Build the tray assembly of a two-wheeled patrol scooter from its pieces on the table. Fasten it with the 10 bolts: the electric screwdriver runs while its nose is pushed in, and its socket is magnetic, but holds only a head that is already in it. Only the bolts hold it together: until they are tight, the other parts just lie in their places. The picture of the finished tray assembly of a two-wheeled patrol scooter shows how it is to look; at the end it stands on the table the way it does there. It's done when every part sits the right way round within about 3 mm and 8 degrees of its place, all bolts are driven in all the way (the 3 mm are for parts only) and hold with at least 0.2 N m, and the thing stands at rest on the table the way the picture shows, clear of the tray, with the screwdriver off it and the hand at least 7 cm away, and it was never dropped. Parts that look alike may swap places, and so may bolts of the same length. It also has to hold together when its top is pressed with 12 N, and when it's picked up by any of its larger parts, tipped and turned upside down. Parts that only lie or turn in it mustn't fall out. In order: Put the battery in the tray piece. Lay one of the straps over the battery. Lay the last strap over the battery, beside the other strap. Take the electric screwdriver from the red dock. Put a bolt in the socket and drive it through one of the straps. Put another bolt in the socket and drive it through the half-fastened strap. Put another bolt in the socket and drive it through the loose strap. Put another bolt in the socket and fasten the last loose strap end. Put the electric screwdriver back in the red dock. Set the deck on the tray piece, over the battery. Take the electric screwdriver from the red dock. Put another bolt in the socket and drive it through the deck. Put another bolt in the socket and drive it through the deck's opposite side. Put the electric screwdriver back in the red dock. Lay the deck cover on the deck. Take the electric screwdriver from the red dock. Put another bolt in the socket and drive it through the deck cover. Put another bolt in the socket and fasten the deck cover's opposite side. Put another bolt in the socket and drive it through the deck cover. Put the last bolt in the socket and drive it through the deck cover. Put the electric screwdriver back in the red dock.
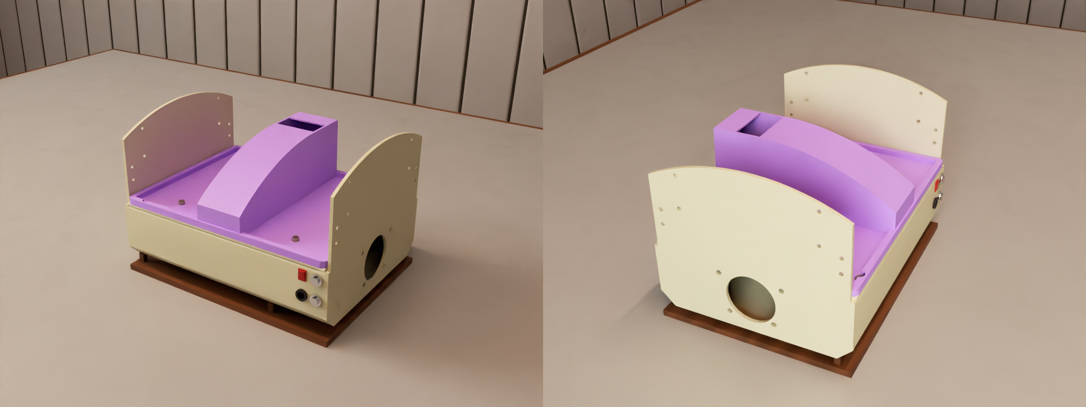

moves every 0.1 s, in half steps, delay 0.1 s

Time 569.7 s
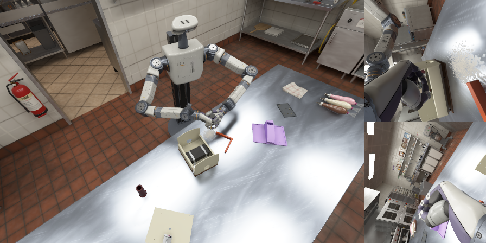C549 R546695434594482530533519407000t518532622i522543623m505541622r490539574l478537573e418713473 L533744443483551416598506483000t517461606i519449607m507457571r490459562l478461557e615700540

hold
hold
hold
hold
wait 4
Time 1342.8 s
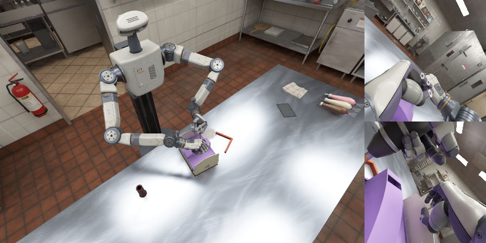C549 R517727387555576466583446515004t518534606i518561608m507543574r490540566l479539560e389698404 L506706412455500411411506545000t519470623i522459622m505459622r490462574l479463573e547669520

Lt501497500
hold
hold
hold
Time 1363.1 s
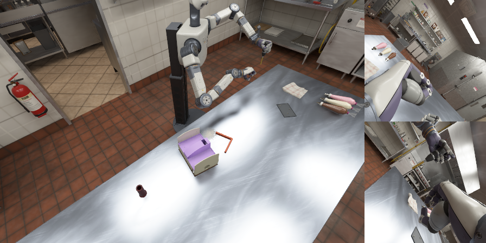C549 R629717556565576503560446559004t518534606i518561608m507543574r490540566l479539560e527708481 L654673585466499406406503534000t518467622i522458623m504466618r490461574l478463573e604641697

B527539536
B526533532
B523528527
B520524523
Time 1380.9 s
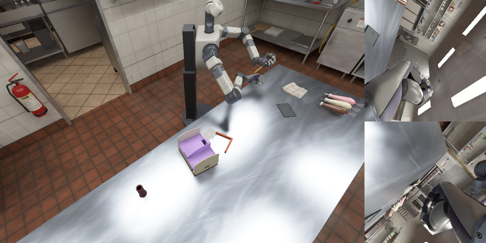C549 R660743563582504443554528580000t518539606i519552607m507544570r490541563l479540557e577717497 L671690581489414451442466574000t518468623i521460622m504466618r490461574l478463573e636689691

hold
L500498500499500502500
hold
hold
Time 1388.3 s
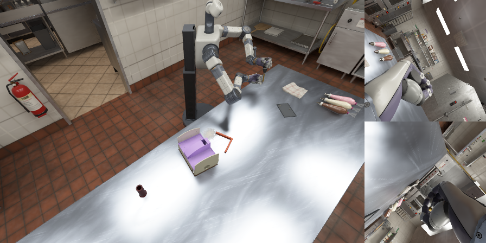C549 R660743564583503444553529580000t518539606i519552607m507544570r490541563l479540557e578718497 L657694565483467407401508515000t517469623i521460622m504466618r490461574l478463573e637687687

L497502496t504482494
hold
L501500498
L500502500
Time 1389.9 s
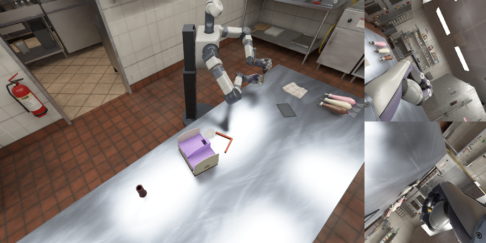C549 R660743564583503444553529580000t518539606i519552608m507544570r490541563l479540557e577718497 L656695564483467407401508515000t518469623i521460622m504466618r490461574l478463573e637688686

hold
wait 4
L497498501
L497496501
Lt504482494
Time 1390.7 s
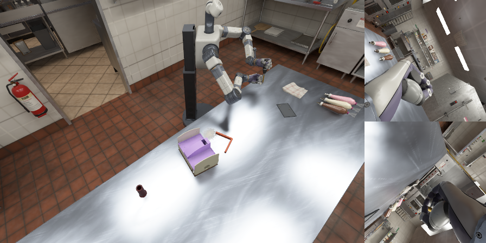C549 R660743564583503444553529580000t518539606i519552608m507544570r490541563l479540557e578718497 L656695564483467407401508515000t518469623i521460622m504466618r490461574l478463573e637688686

L499494502
L499492502
L498490504
L500490504
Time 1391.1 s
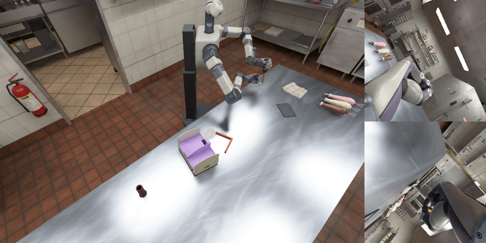C549 R660742564583503444553529580000t518539606i519552608m507544570r490541563l479540557e578718497 L656694564483467407401508515000t518469623i521460622m504466618r490461574l478463573e637687687

L501490503
R500502500i500499500 L500492500
L502492501
hold
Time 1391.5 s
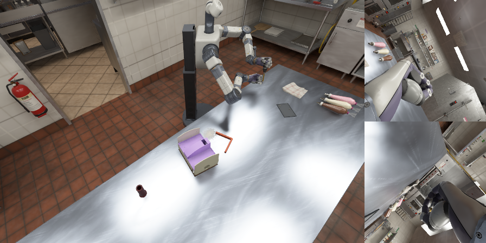C549 R660743564583503444553529580000t518540606i519551607m507543570r490541563l479540557e578718497 L656693565483467407401508515000t518469623i521460622m504466618r490461574l478463573e637686688

Rt500501500
hold
L500498500
Rt500501499
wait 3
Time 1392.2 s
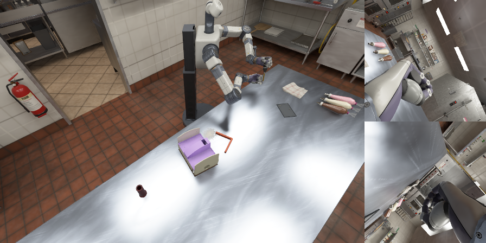C549 R660743564583503444553529580000t518540606i519551607m507543570r490541563l479540557e577718497 L657692565483467407401508515000t518469623i521460622m504466618r490461574l478463573e637686688

hold
hold
hold
hold
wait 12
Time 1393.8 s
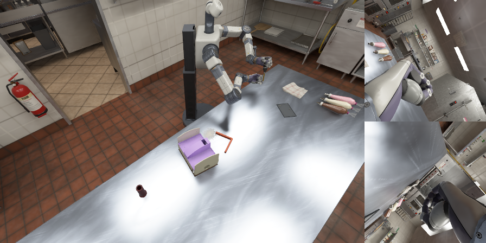C549 R660743564583503444553529580000t518540606i519551607m507543570r490541563l479540557e577718497 L657692565483467407401508515000t518469623i521460622m504466618r490461574l478463573e637686688

hold
hold
hold
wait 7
Lt505482494
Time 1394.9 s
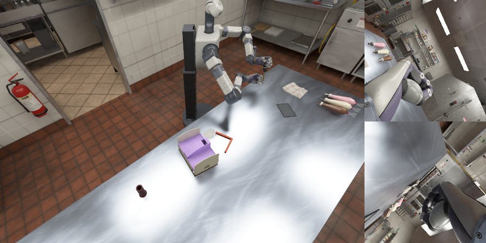C549 R660743564583503444553529580000t518540606i519551607m507543570r490541563l479540557e577718497 L657692565483467407401508515000t518469623i521460622m504466618r490461574l478463573e637686688

hold
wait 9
Li494516490
hold
Lt504482494
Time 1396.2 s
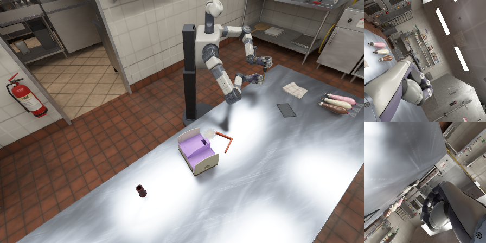C549 R660743564583503444553529580000t518540606i519551607m507543570r490541563l479540557e577718497 L657692565483467407401508515000t518468623i521460622m504466618r490462574l478463573e637686688

hold
hold
R497500501t500503499i500497499r500500499 L499494502t503488496i495513491m500498501
R495502502t501506497i501495497m500500497r500500497l500500498 L499490502t503491498i496511494m501496502
R494504504t501505498i501496498m500500498r500500498 L502484510t502493498i497508495m501495502
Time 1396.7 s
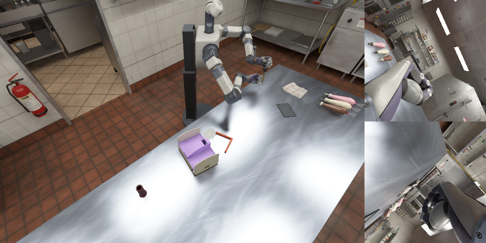C549 R660743564583503444553529580000t518540606i519551607m507543570r490541563l479540557e577718497 L657692565483467407401508515000t518469623i521460622m504466618r490462574l478463573e637686688

R491504505t500501499i500501499m499500501r500500501l500500501 L506480520503498499500t501494499i498507497m501496503
R493498501t500495500i499508500m499501504r500499503l501499503 L513476537504494500500t501495499i498505497m500497502
R499488497t500493501i499510501r500498503 L521474554508492502500t501496499
R511474492t500493501i499508501m500500502r500500502l500499503 L527472570511492501500i499504498m500499501e482458567
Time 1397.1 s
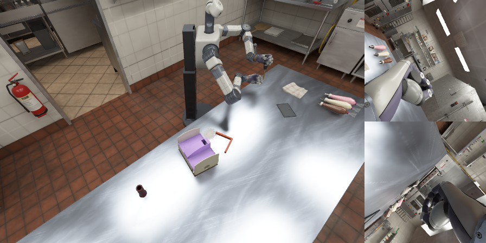C549 R658743565583503444553529580000t518540606i519553607m506544570r490540563l479540557e577718498 L658688569485468406401508513000t518470623i521460622m505461621r490462574l478463573e637683693

R522458486m500500502r500500502 L528474582513490501500t501496499
R532444480 L530476587513488501500t501497499
R540436477m500500502 L533476589513486501500i498504498m500499500e462456575
R547432471 L537476590513486500500
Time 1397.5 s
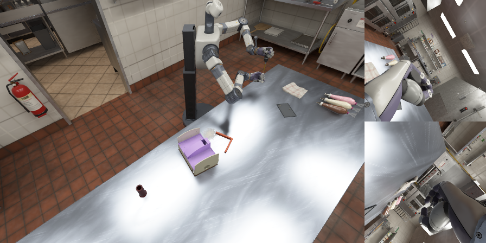C549 R662735562583503444553529580004t518533607i518561608m506544573r490540565l478539560e578714495 L665683586493476403400505506000t518470623i522459622m505460622r490462574l478463573e631674709

R549434466 L536476588515486501500i499503498
R549436466 L535478590514486502500
R551432471 L535476590514486502500i499503499
R550432473 L535478590514488502500t501497500
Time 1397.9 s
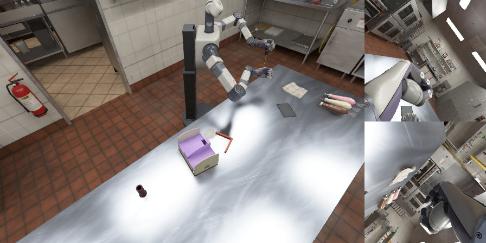C549 R674719554583503444553529580004t518533607i518561608m506544574r490540565l478539560e582702491 L674678608505487401400504494000t517471623i522460622m505459622r490461574l478463573e618665728

R547438471e516456490 L533476589513488501500e443474551
R542444471 L532476582513488501500
R534454479 L527480566511490501500
R527466486 L523486546509492500500
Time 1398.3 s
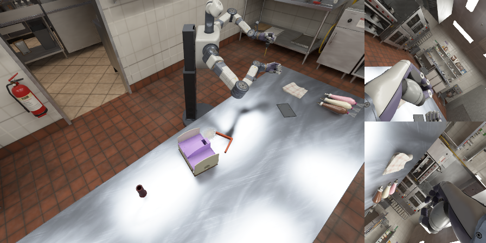C549 R683707549583503444553529580004t518533607i518561608m506544574r490540565l478539560e585696490 L681674625513494401401504487000t518471623i521459622m505459622r490462574l478463573e609661736

R519478489 L517492530506494501500
R511486492 L510494516
Li500503499
R500498500 L499498502
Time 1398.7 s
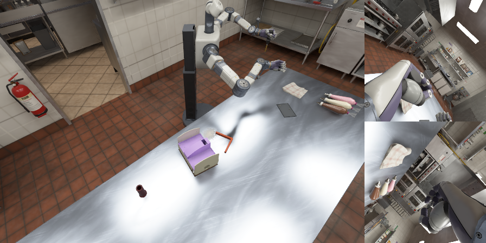C549 R688702546583503444553529580004t518533607i518561608m506544574r490540565l478539560e586693489 L685672632517498402402504483000t518471623i521459622m505459622r490462574l478463573e605660739

hold
hold
L500498500502500501500
Ll501498487
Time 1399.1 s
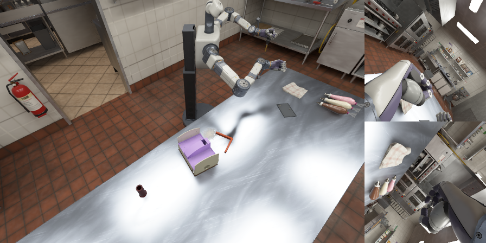C549 R688702546583503444553529580004t518533607i518561608m506544574r490540565l478539560e586693489 L685672632517498402402504483000t518471623i522459622m505459622r490462574l478463573e605660739

B499499499
B496496498
B492491497
B488487496
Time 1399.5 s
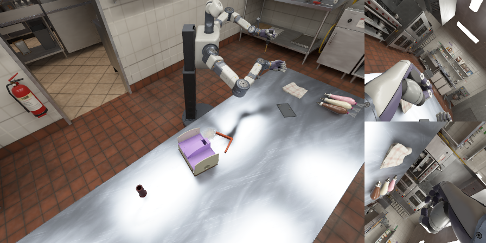C549 R687702545583503444553529580004t518533607i518561608m506544574r490540565l478539560e585693489 L684673631517498401402504483000t518471623i522459622m505459622r490462574l478463573e604660738

B485484494
B482481493
B478478491
B475473490
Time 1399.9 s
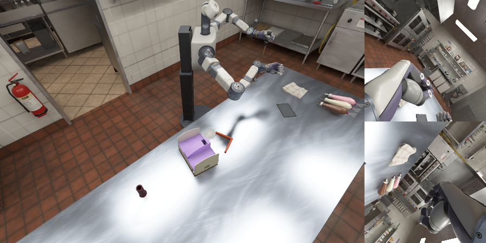C549 R677702536582503443554529579004t518533607i518561608m506544574r490540565l478539560e576693482 L676672621515499401401504485000t518471623i522459622m505459622r490462574l478463573e599660731

B473469489
B470467488
B468464486
B466460485
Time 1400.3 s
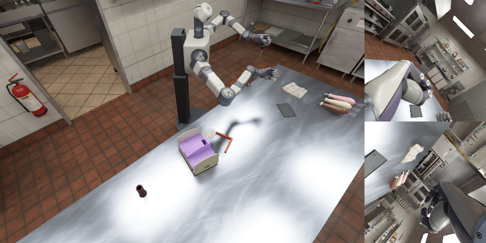C549 R660702518580503440557529577004t518533607i518561608m506544574r490540565l478539560e557693469 L662672604511499401401504488000t518471623i522459622m505459622r490462574l478463573e589660717

Lt502497499 B463457485
B462454484
B461451483
B460449482
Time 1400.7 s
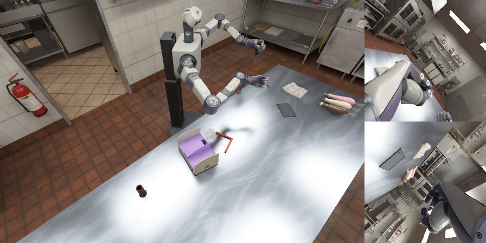C549 R636702495577503436561529574004t518533607i518561608m506544574r490540565l478539560e532693452 L642672581507498400400504493000t518471623i522459622m505459622r490462574l478463573e576660698

B460447482
B459445481
B458442481
B458440480
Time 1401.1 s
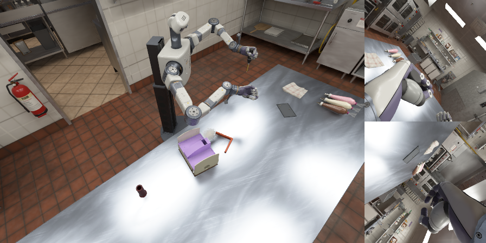C549 R608702468573503432565529570004t518533607i518561608m506544574r490540565l478539560e502693431 L619672553501498400400504499000t518471623i522459622m505459622r490462574l478463573e559660675

B459439480
B460438480
B461438480
B462437480
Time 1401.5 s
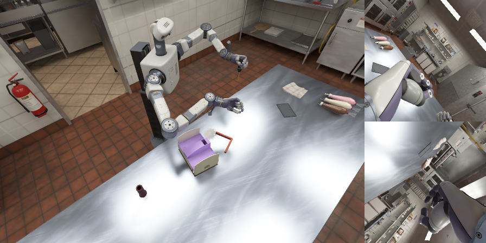C549 R576702439569503427569529566004t518533607i518561608m506544574r490540565l478539560e468693409 L592672523495499400400504505000t518471623i522459622m505459622r490462574l478463573e540660648

B464438481
B465439481
B466439481
B468440481
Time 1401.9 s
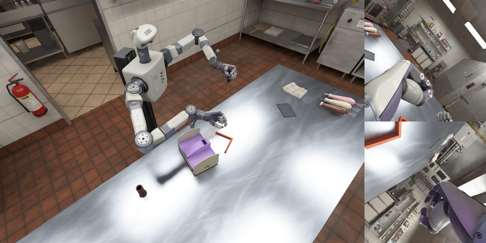C549 R545702411564503423573529562004t518533607i518561608m506544574r490540565l478539560e435693387 L566672494489499401401504511000t518471623i522459622m505459622r490462574l478463573e521660622

B471442482
B473444483
B474446484
B476449485
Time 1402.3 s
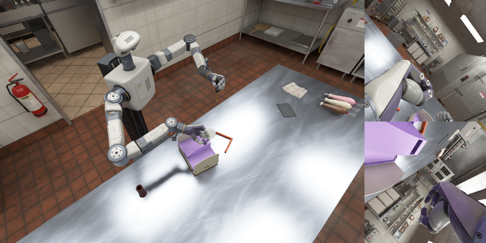C549 R516702386560503420576529558004t518533607i518561608m506544574r490540565l478539560e405693368 L542672468484499401401504516000t518471623i522459622m505459622r490462574l478463573e504660598

B478451485
B481455486
B483458487
B485462489
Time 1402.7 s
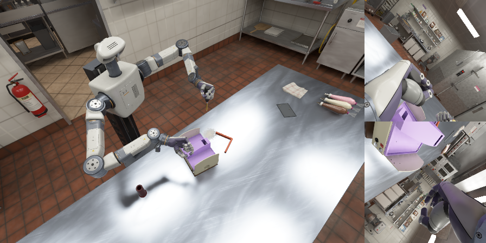C549 R493702366556503417579529555004t518533607i518561608m506544574r490540565l478539560e380693353 L522672447479499402402504521000t518471623i522459622m505459622r490462574l478463573e490660578

B486465490
B488470491
B490474492
B492479494
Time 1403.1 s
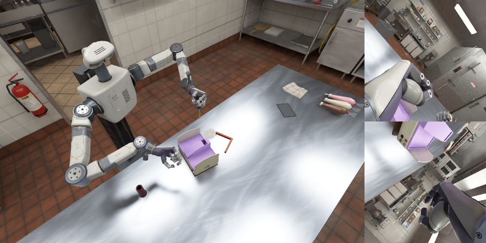C549 R476702352554503416581529552004t518533607i518561608m506544574r490540565l478539560e360693341 L507672431476499403403504524000t518471623i522459622m505459622r490462574l478463573e478660561

B494484495
B496489497
B498493498
hold
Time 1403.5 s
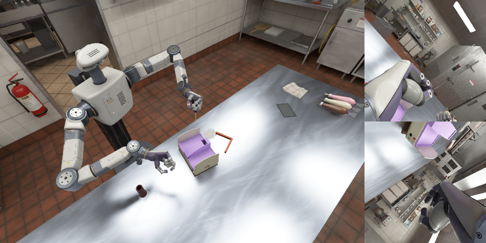C549 R470702347553503415581529551004t518533607i518561608m506544574r490540565l478539560e354693338 L503672426475499403403504525000t518471623i522459622m505459622r490462574l478463573e474660557

hold
hold
hold
hold
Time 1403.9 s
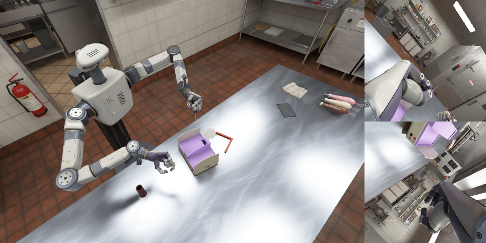C549 R470702347553503415581529551004t518533607i518561608m506544574r490540565l478539560e354693337 L503672426475499403403504525000t518471623i522459622m505459622r490462574l478463573e474660556

hold
hold
hold
hold
hold
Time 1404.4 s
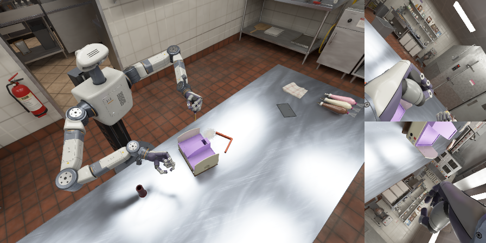C549 R470702347553503415581529551004t518533607i518561608m506544574r490540565l478539560e354693337 L503672426475499403403504525000t518471623i522459622m505459622r490462574l478463573e474660556

hold
hold
hold
hold
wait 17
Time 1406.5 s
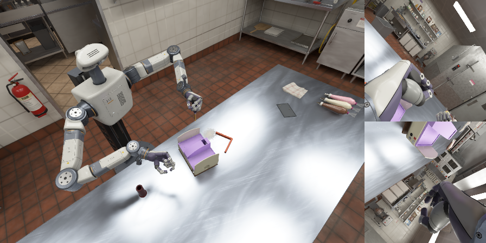C549 R470702347552503415581529551004t518533607i518561608m506544574r490540565l478539560e354693337 L503672426475499403403504525000t518471623i522459622m505459622r490462574l478463573e474660556

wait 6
R501502498502500501500 L498498495
R506504496504502502500 L498498486
R511508494508502502500 L497500470503502499500
R519516491514504502500 L494502455502506501500
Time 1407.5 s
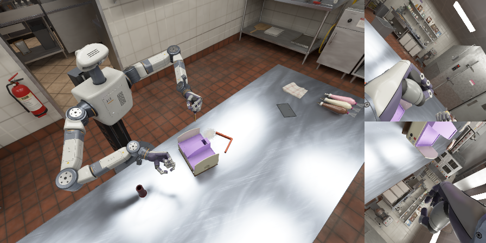C549 R471702346552504415581529551004t518533607i518561608m506544574r490540565l478539560e354693337 L503672425475499403403504525000t518471623i522459622m505459622r490462574l478463573e475659555

R528526487520506505500 L492502437502506501500
R535532486526508506500 L488500417501506498500
R538536485531508506500 L485498405501508498500
R542538482532508506500 L486498403502508501500
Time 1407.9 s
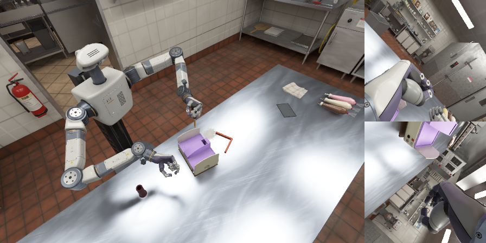C549 R476708344548518414583524551004t518533607i518561608m506544574r490540565l478539560e360694339 L501672411471499404404504529000t518471623i522459622m505459622r490462574l478463573e480658542

R543538483534508507500 L488498404502508501500
R544536487537508506500 L490500409503508499500
R543536494538508504500 L492508414503508499500
R540534499536508504500 L491522421500508500500
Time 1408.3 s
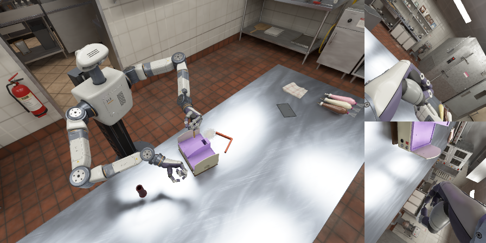C549 R486717341541542419585515551004t518533607i518561608m506544574r490540565l478539560e368695342 L498673391464499407407504536000t518471623i522459622m505459622r490462574l478463573e485658523

R538534504539508503500 L491540430500508500500
R532536506539510503500 L495552440503506499500e501552441
R529538509539510503500 L496562452503506499500e498560453
R527536513537508502500e527506517 L496568465502506501500
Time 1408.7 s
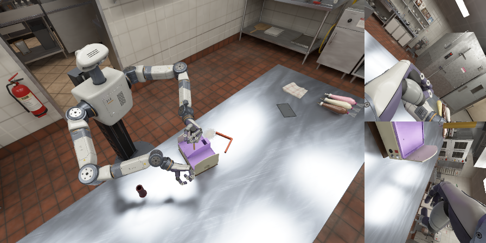C549 R494726341534565432588503547004t518533607i518561608m506544574r490540565l478539560e376697345 L496680375458499409409504542000t518471623i522459622m505459622r490462574l478463573e486668508

R526532515537508502500 L499568479502504501500
R526528515535508501500 L498554490501502498500
R521534516532506502500 L497552496
R518524513529506500500 L501532498
